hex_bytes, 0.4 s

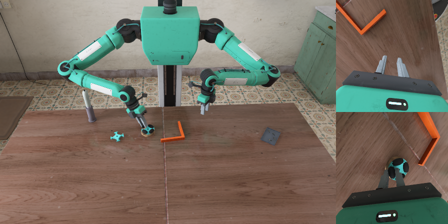R -141 955 996, 39 90 -21, 73 -44 -53, 19. L 196 853 1002, 0 100 0, 59 0 81, 31. Base. Camera 989, 0 65 76, 100 0 0

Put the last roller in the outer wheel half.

7D380F7FA800800800E9C800800800800800800B8B800800800
